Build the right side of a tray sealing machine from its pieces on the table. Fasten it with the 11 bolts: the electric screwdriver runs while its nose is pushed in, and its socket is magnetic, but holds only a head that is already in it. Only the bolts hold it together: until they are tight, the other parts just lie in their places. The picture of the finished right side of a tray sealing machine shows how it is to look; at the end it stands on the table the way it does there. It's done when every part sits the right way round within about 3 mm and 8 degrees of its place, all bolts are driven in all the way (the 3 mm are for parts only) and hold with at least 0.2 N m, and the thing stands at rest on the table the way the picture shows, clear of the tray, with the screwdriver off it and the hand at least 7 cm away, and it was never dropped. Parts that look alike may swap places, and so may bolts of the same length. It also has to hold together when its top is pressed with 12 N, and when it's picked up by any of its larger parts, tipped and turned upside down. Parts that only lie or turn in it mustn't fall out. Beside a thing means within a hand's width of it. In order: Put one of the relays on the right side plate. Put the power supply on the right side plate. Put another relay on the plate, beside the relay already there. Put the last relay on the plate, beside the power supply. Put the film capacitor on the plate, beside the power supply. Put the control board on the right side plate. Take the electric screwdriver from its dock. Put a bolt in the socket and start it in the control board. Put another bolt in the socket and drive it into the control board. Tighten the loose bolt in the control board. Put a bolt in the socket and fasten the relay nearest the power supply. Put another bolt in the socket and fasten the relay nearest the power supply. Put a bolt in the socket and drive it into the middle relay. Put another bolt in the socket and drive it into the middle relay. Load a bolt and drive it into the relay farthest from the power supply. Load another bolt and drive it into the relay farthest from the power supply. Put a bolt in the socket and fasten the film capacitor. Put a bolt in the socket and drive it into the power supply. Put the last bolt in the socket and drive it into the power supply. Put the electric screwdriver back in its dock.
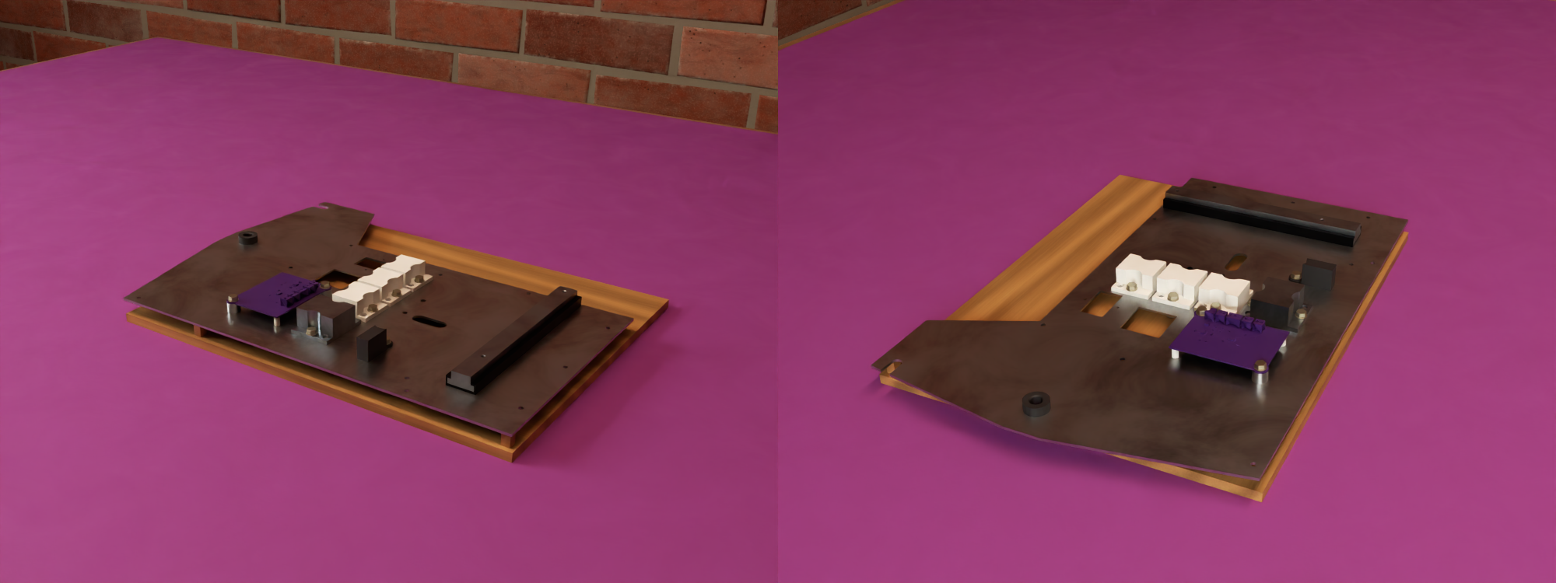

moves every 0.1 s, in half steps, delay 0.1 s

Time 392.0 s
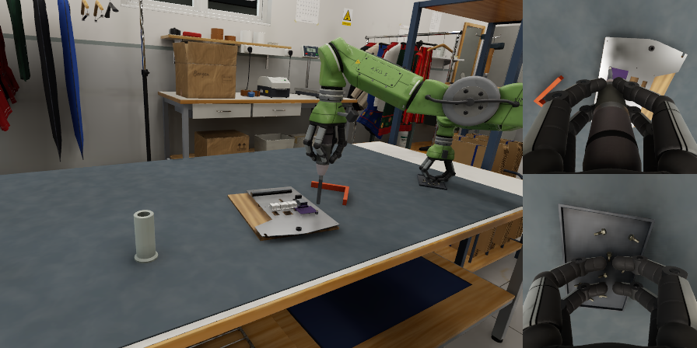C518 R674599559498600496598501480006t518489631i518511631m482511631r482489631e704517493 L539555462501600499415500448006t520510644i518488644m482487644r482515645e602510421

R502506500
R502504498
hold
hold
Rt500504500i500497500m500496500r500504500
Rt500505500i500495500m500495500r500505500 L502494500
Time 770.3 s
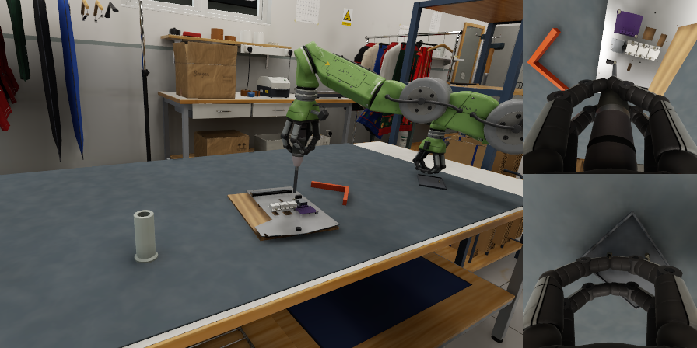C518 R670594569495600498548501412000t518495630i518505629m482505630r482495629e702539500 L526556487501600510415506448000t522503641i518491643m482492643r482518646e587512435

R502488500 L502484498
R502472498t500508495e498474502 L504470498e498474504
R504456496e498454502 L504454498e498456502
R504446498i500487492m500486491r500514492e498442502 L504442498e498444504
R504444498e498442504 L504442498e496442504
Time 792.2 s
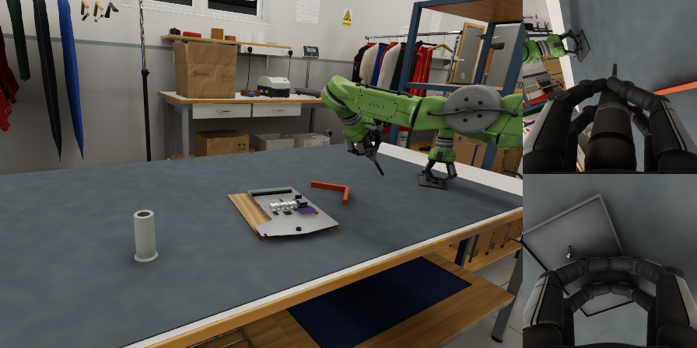C518 R675600555502600494573495432000t518493630i518507629m482507631r482494631e705536489 L583556503558567547443574465000t522503641i518491643m482492643r482518646e606514424

Rt500506497i500492496m500490494r500510494
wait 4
R504506496t500507496i500490495m500489493r500511493
R504504496
R504496496m500488493r500512493
R504488496
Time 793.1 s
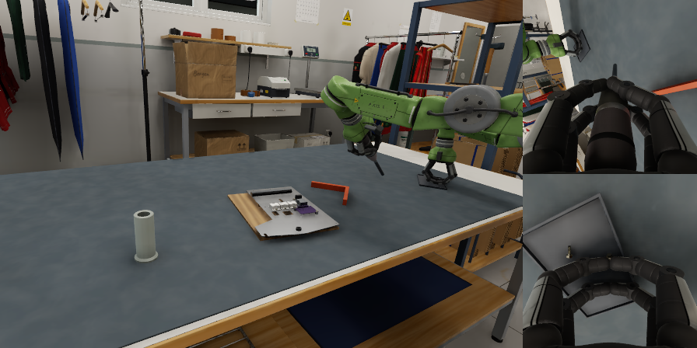C518 R675600555502600493573494432000t518493630i518507629m482506630r482494630e705536489 L583556503558567546443574465000t522503641i518491643m482492643r482518646e606514424

R504480496i500489494
R502476496t500507495
R502478496
R500484498i500489493
R500492500
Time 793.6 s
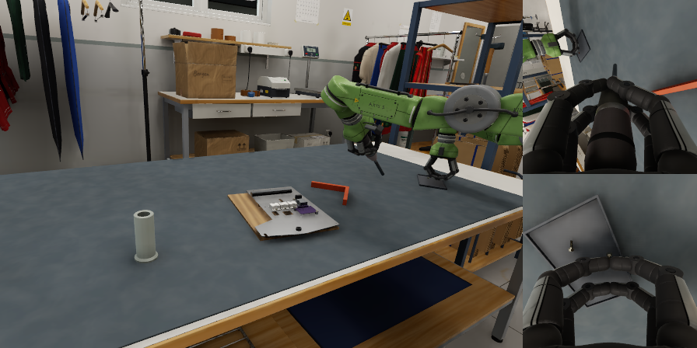C518 R675595554501600493573495432000t518494630i518507630m482506630r482494630e705534488 L583556503558567546443574465000t522503641i518491643m482492643r482518646e606514424

hold
hold
hold
hold
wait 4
R500496496500504500500 L500496498
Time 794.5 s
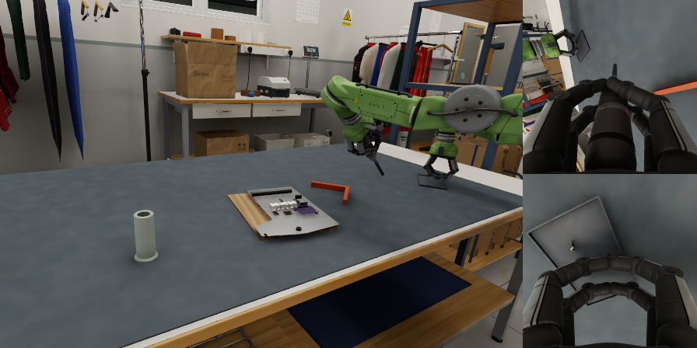C518 R675595555501600493573494432000t518494630i518507630m482506630r482494630e705534488 L583556503558567546443574465000t522503641i518491643m482492643r482518646e606514424

R494490492498514502500 L498494496
R481484489498530504500 L498492494
R469474483496550506500
R457464478492566508500
R451460476488580509500 L502498498500502500500
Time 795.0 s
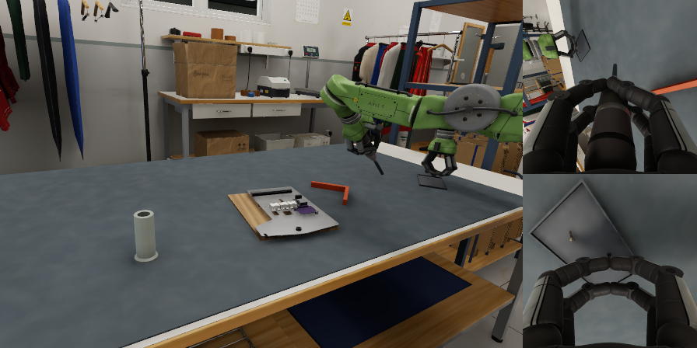C518 R670591552495599491550495414000t518494630i518507630m482506630r482494630e705532488 L582555502558567547443574465000t522503641i518491643m482492643r482518646e606514424

R447464474484588509500
R447472472480590507500
R449482472476588507500
R449488472474586505500
R451494470470586503500
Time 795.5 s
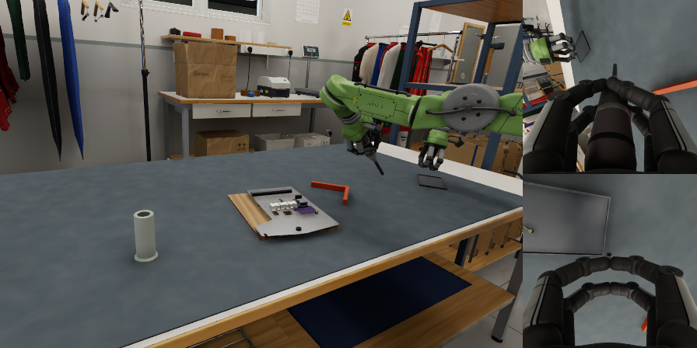C518 R653583544477596484465477409000t518494630i518507630m482506630r482494630e703525486 L583556502559566546443574465000t522503641i518491643m482492643r482518646e606514424

R451498470468586503500
R453498470466584502500
R453498472462582500500e494496500
R455496472458582498500
R455496472456580496500
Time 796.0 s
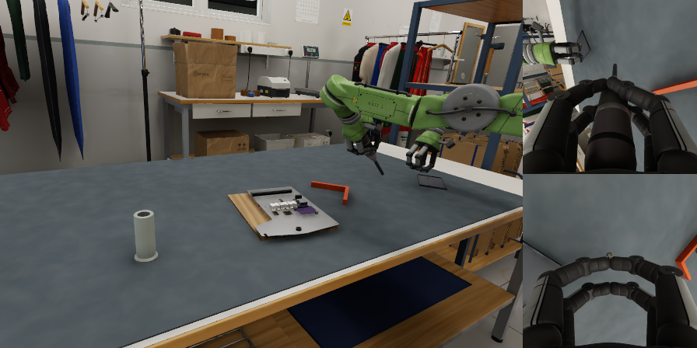C518 R640583537463590477417457464000t518494630i518507630m482506630r482494630e702523484 L582556502559566546443574465000t522503641i518491643m482492643r482518646e606514424

R455500470454578496500
R455508470450576494500
R455518468448574492500e490504502
R457528468446572490500t500507496
R459530470448568490500e490520500
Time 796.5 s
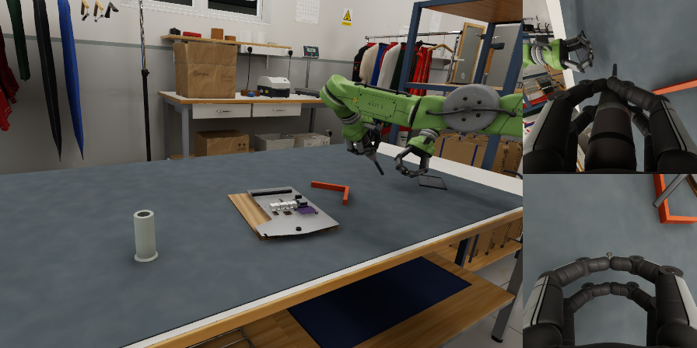C518 R625586528448579468421471554000t518494630i518507630m482506630r482494630e699521484 L582556502559567546443574465000t522503641i518491643m482492643r482518646e606514424

R459526472450560490500e490524500 Le498496502
R461520470458548490500 L502496498
R465506474472532493500
R471500477484518497500
R473492479i500488492
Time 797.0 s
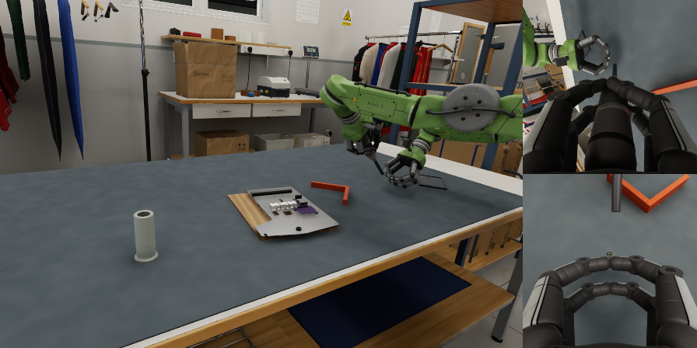C518 R615591521442573464447499585000t518494630i518507630m482506630r482494630e697524484 L582556502559567546443574465000t522503641i518491643m482492643r482518646e606514424

R475488481
R479488485
R483490489
R490492490
R496494494
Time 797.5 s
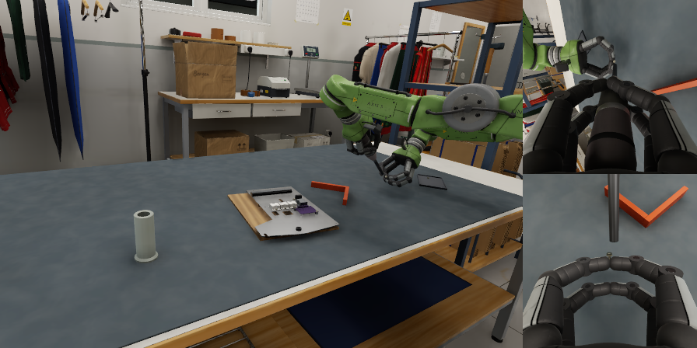C518 R609588517441572464448500585000t518494630i518507630m482506630r482494630e694523482 L582556502559566546443574465000t522503641i518491643m482492643r482518646e606514424

R500496498
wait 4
R502498498t500510493i500484488m500483488r500517488
Rt500511492i500483487m500482487r500518487
Ri500482487m500481487r500519487
hold
Rt500512492
hold
hold
hold
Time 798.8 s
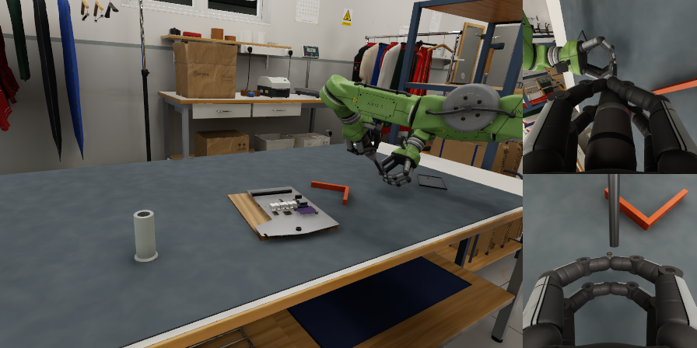C518 R608588517441572464448500585000t518494630i518507630m482506630r482494631e694523482 L582556502559566546443574465000t522503641i518491643m482492643r482518646e606514424

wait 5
Rt500511492
hold
hold
hold
R500498500
R496496502
R494494500e494508504
R494490500
R496490498
R498490496
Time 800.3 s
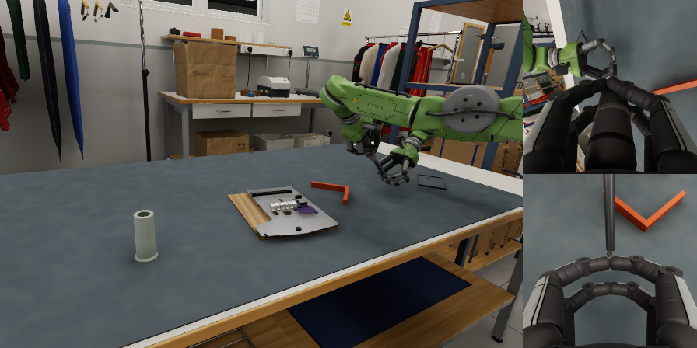C518 R607587517441572464448500585000t518494630i518507630m482506630r482494631e693524483 L582556502559567546443574465000t522503641i518491643m482492643r482518646e606515424

hold
hold
hold
Ri500481486
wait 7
R500496498
hold
R500494496e498508500
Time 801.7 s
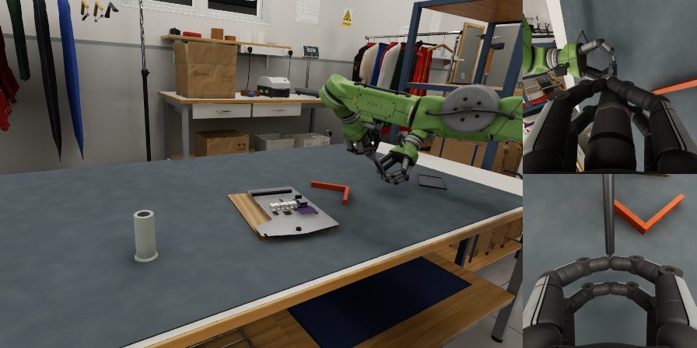C518 R606586517441572464448500585000t518494631i518507630m482506630r482494631e693524483 L582555502559566546443574465000t522503641i518491643m482492643r482518646e606514424

R498492496
R498492496
R496490496
R496492496
hold
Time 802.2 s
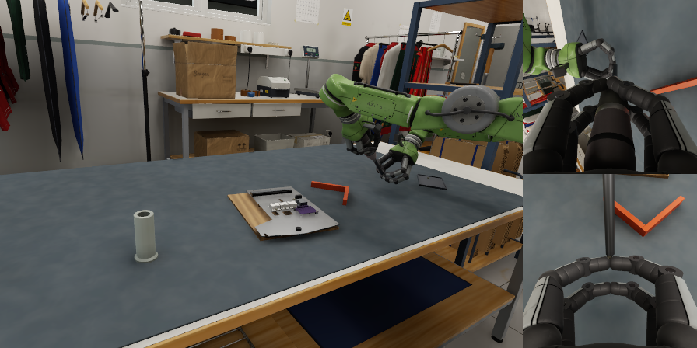C518 R606585517441572464448500585000t518494631i518507630m482506630r482494631e693525482 L582555502559567546443574465000t522503641i518491643m482492643r482518646e606515424

R498492496
R496492496
R496490496
hold
R498494496t500512492i500484489m500480486
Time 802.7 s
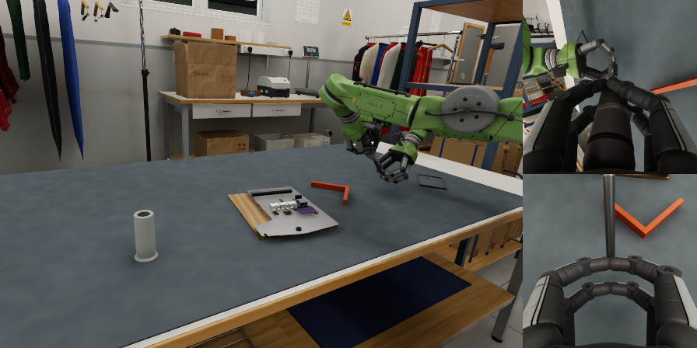C518 R605585516441572464448500585000t518495630i518505629m482506630r482494631e693524482 L582555502559567546443574465000t522503641i518491643m482492643r482518646e606514424

hold
hold
R498492498i500483489r500520486
hold
hold
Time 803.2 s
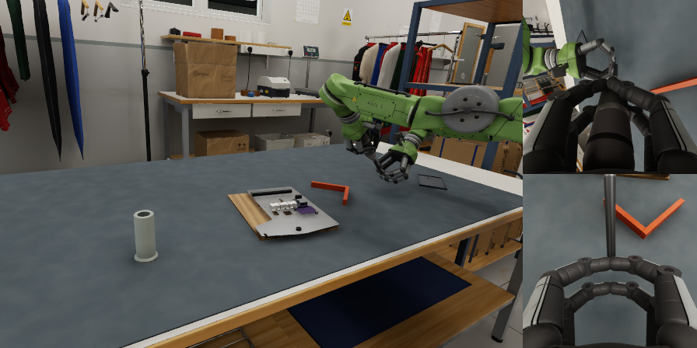C518 R605585516441572463448500585000t518496630i518506629m482505631r482494631e693524482 L582555502559567546443574465000t522503641i518491643m482492643r482518646e606514424

hold
Rt500511492i500484489m500481486r500519486
Rt500509494i500487492m500484489r500516489
R500496500t501506496i500491495m500488493r500512493
R504500502t501502499i500497499m500495497r500506497
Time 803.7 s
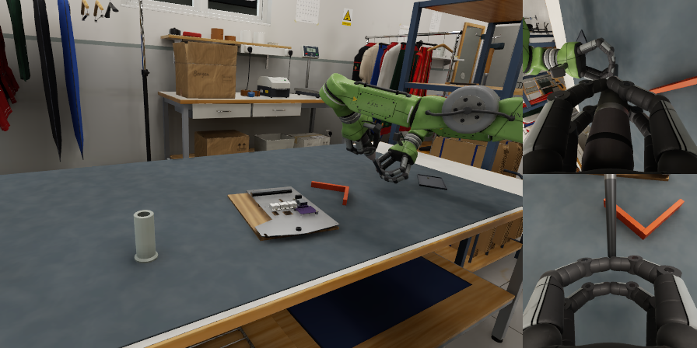C518 R605585516441572464448500585000t518495630i518506629m482506631r482494631e693524482 L582555502558567546442574465000t522503641i518491643m482492643r482518646e606515424

R506502502r500505497
R506504502
R510508502
R512510503
R514512503
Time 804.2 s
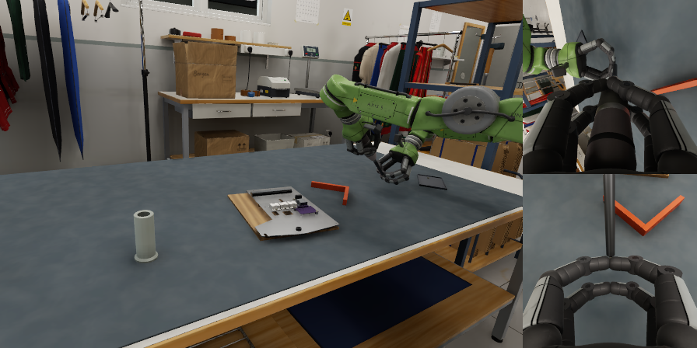C518 R606586517441572464448500585000t519494631i518506630m482506631r482494631e693525482 L582556502559567546443574465000t522503641i518491643m482492643r482518646e606515424

R514510501
R514508497
hold
R506500498
hold
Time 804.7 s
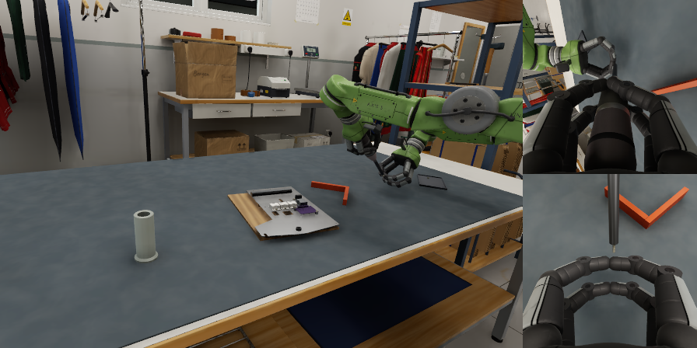C518 R609589517441572464448500585000t519494631i518506630m482506631r482494631e694526482 L582556502559566546443574465000t522503641i518491643m482492643r482518646e606515424

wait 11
R504496500t500502498
R508494502t500500499i500499499m500498498r500502498
R516494507t500497499i500503500m500503499r500498499e506506502 L500496498
R533492519504500496500t500496500i500505501m500505500r500495500 L494494494500500502500
R551492530508500490500 L485490489498500506500
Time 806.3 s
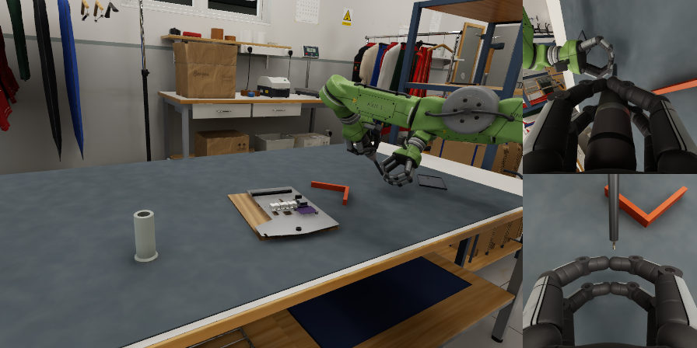C518 R610588518441572464448500585000t519493630i518507629m482507630r482493631e695527482 L582556502559566546443574465000t522503641i518491643m482492643r482518646e606515424

R566494543511498485500 L471484483495500512500
R576500553515496479500 L457482478491498516500e482492505
R581502558517496475500 L445480472489498519500
R581504562517496475500 L439480469487500521500
R579504567519496473500 L438480467487500523500
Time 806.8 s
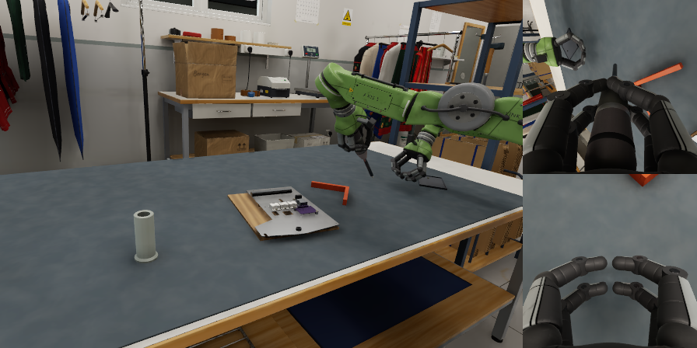C518 R628588531453584472446498584005t519490631i518511630m482511631r482489631e700525484 L572553497551575542436566461000t522503641i518491643m482492643r482518646e602513424

R579506565519496473500 L440484467487500525500
R581504564519496473500 L443484469487500525500
R581506562517496473500 L443486469487500523500
R581504562519496473500 L443488469487500523500
R581504562519496473500 L443488471487500523500
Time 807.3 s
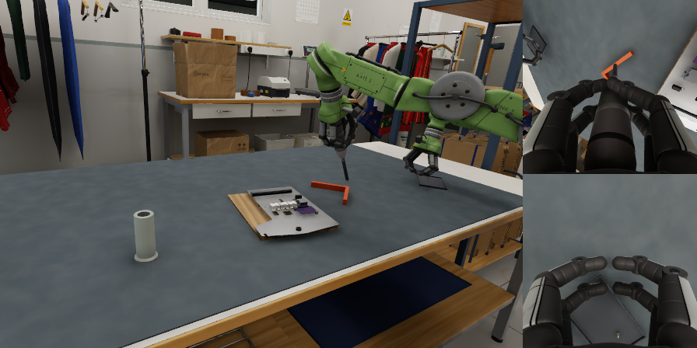C518 R650590550475596485443498582005t519490631i518511630m482511631r482489631e701522490 L555549488534589532424545454000t522503641i518491643m482492643r482518646e597508425

R579506563519496471500 L445490470487500523500
R575506561517496473500 L445492472487500525500
R569504555515496475500 L445494472485498525500
R558502545513498479500 L447498474487498523500
R539500530511498485500 L453504476489500521500
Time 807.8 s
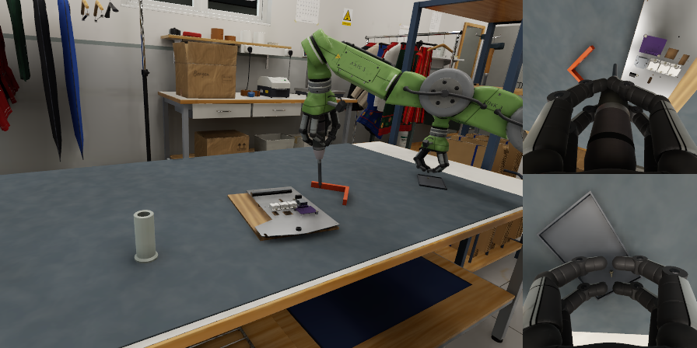C518 R671592567499600500439499580005t519490631i518511630m482511631r482489631e702522496 L538548480514597519417522449000t522503641i518491643m482492643r482518646e592507427

R525500517508498492500 L461510478489500519500
L473516483493500512500
R504498500 L483518489496500508500
L494514492
L502510496
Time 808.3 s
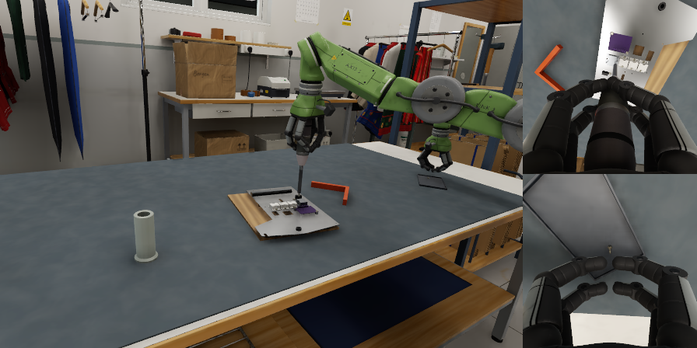C518 R677592572506600505439500579005t519490631i518511630m482511631r482489631e703523497 L527552475502599511415507448000t522503641i518491643m482492643r482518646e590511428

hold
hold
hold
hold
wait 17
L504498498
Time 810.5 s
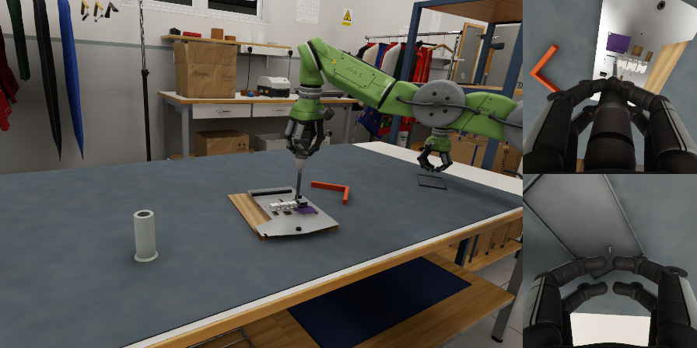C518 R677592572506600505439499579005t519490631i518511630m482511631r482489631e703523497 L527554475501599511415507448000t522503641i518491643m482492643r482518646e590513428

L504504498
L504510498
L506512498
L504510498
L504504498
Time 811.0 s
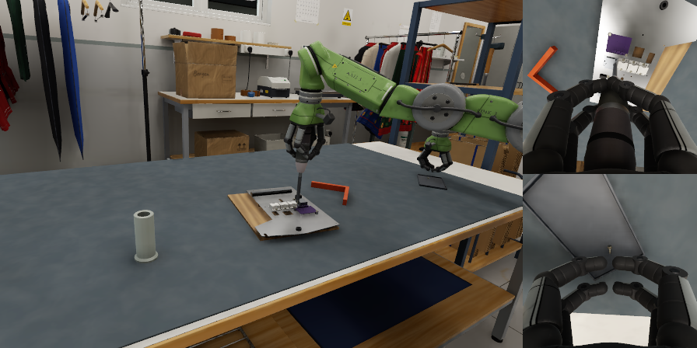C518 R677592572506600505439499579005t519490631i518511630m482511631r482489631e703523497 L528557475501599511415507448000t522503641i518491643m482492643r482518646e591514427

L504500498
hold
hold
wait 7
L500496498
hold
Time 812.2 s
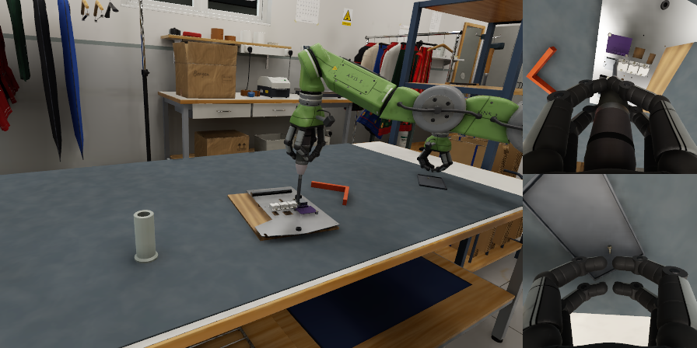C518 R677592572506600505439499579005t519490631i518511630m482511631r482489631e703523497 L528558475501599511415507448000t522503641i518491643m482492643r482518646e591515427

hold
hold
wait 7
L504500500
L504506500
L502510498
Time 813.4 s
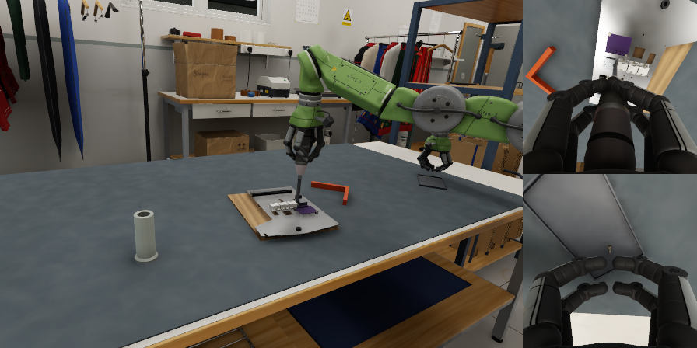C518 R677592572506600505439499579005t519490631i518511630m482511631r482489631e703523497 L528559475501599511415507448000t522503641i518491643m482492643r482518646e591516427

L502508498
L502512498
hold
L502508498
L502510498
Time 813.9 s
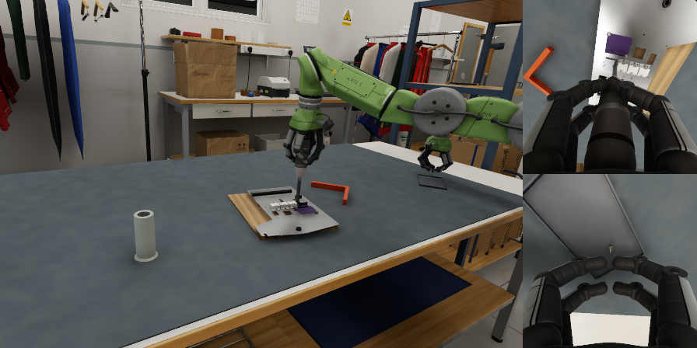C518 R677592572506600505439499579005t519490631i518511630m482511631r482489631e703523497 L528561475500599511415506448000t522503641i518491643m482492643r482518646e591517427

L502512498
hold
L504510498
hold
hold
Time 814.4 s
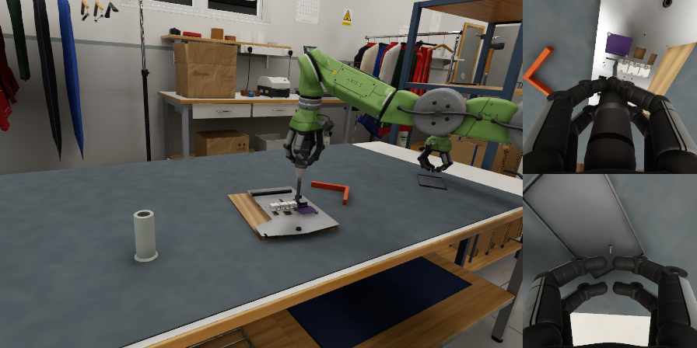C518 R677592572506600505439499579005t519490631i518511630m482511631r482489631e703523497 L528561475500599511415506448000t522503641i518491643m482492643r482518646e591517427

hold
Le502490500
L502510498
L502512496
hold
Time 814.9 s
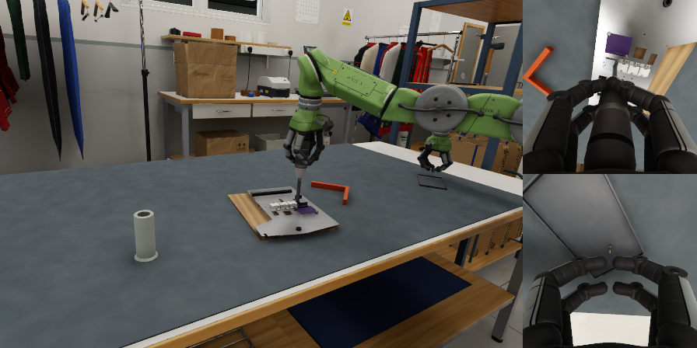C518 R677592572506600505439500579005t519490631i518511630m482511631r482489631e703521497 L528561475500599511415506448000t522503641i518491643m482492643r482518646e591515427

L502512498
hold
hold
hold
hold
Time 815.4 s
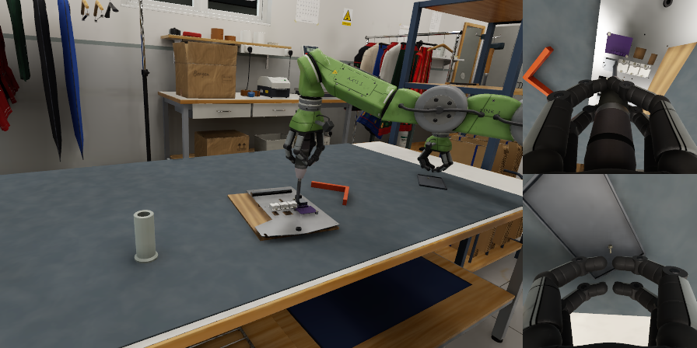C518 R677592572506600505439499579005t519490631i518511630m482511631r482489631e703521497 L528561475500599511415506448000t522503641i518491643m482492643r482518646e591516427

hold
L502512498
hold
hold
L502514496
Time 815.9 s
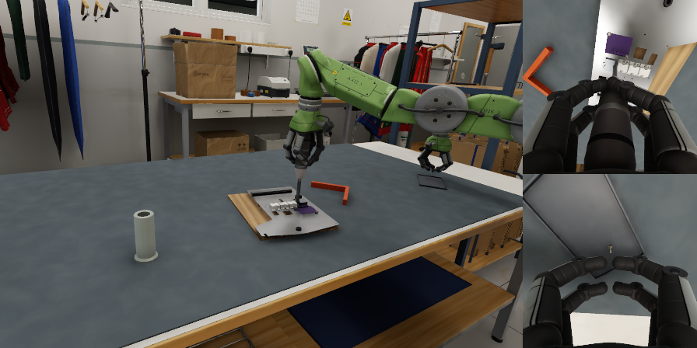C518 R677592572506600505439499579005t519490631i518511630m482511631r482489631e703521497 L528562475500599511415506448000t522503641i518491643m482492643r482518646e591516427

hold
hold
L502512498
hold
hold
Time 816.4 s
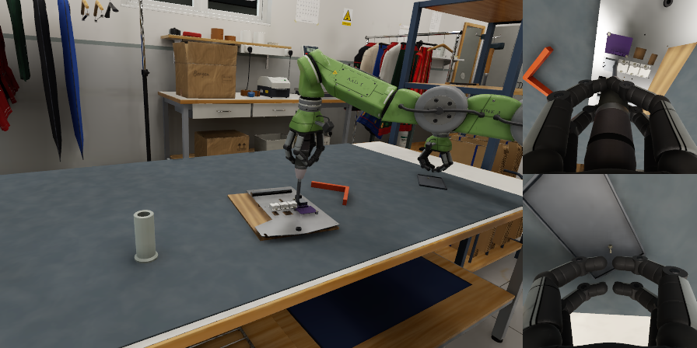C518 R677592572506600505439499579005t519490631i518511630m482511631r482489631e703521497 L528562475500599511415506448000t522503641i518491643m482492643r482518646e591516427

hold
hold
L502512498
hold
hold
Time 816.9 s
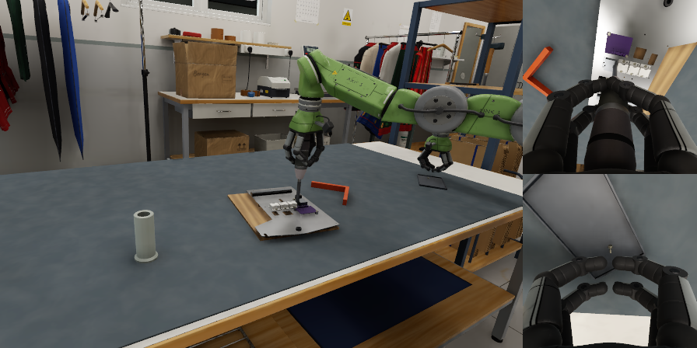C518 R677592572506600505439499579005t519490631i518511630m482511631r482489631e703521497 L528562475500599511415506448000t522503641i518491643m482492643r482518646e591516427

L502514496
hold
hold
L502512498
hold
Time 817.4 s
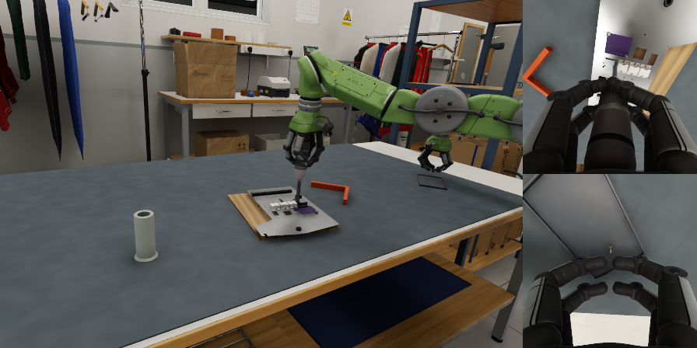C518 R677592572506600505439499579005t519490631i518511630m482511631r482489631e703521497 L528562475500599511415506448000t522503641i518491643m482492643r482518646e591516427

hold
L502514498
hold
L504512496
hold
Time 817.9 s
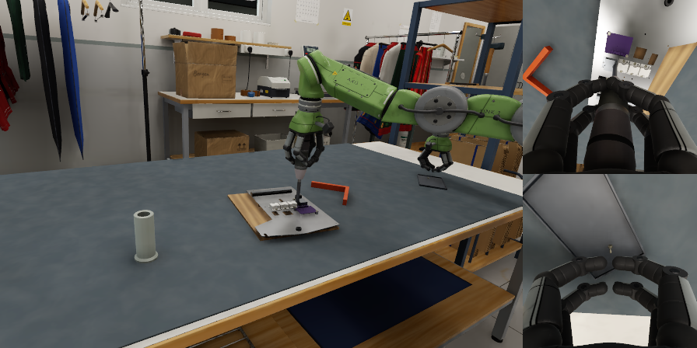C518 R677592572506600505439499579005t519490631i518511630m482511631r482489631e703521497 L528562475500599512415506448000t522502640i518491643m482492643r482518646e591516427

hold
hold
Le506470498
L502510496
L504504496
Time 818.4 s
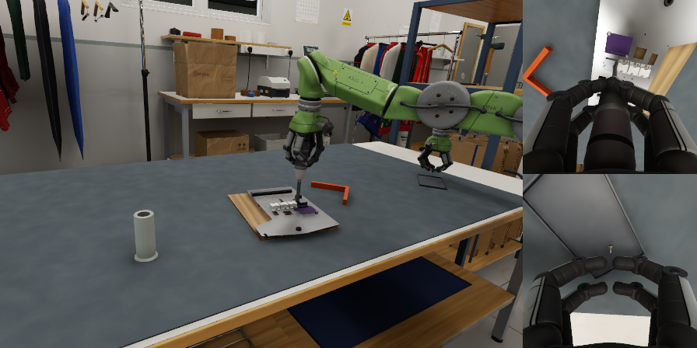C518 R677592572506600505439499579005t519490631i518511630m482511631r482489631e703520498 L527562475500599511415506448000t522502640i518491643m482492643r482518646e592513427

L504494496
L502476498
L502466496
L502460498
L504474496
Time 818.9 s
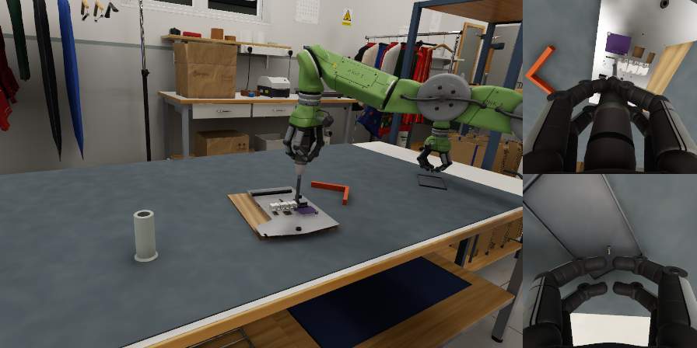C518 R676592572506600505439500579005t519490631i518511630m482511631r482489631e703520498 L527557475501599511415506448000t522503641i518491643m482492643r482518646e592509426

L504486498
hold
hold
hold
hold
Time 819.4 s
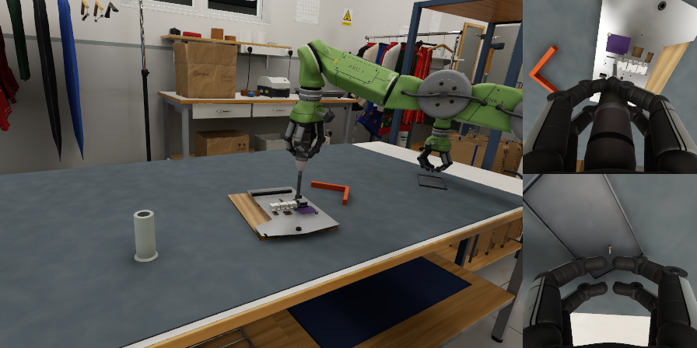C518 R677592572506600505439500579005t519490631i518511630m482511631r482489631e703520497 L527556475501599511415507448000t522503641i518491643m482492643r482518646e592508427

hold
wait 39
R502500498
R502506498
R502512500
R502518500
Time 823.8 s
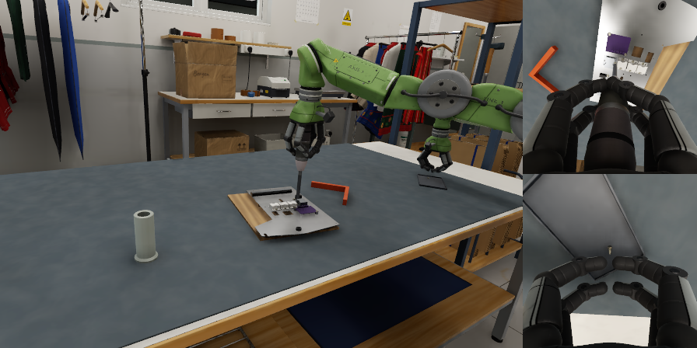C518 R677593572506600505439500579005t519490631i518511630m482511631r482489631e703520498 L527556475501599511415507448000t522503641i518491643m482492643r482518646e592508427

R502522498
R502526498
R502524498
R504516498
R504510498
